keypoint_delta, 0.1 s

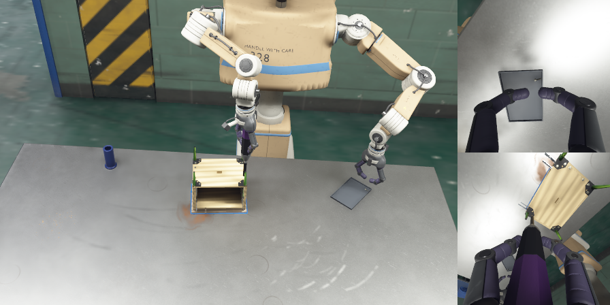R 89 1111 1289, 6 100 5, -53 -1 85, 26, tips 0 -26 146, 0 17 146. L 574 1364 1392, 0 100 0, 74 0 -68, 13, tips 0 15 130, 0 -14 131. Base. Camera 1416, 2 66 75, 100 -3 0

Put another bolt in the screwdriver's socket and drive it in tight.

R500503499492500513509500488t500526489i500462476 L500500500503500497497500503t500500500i500500500 B500500500
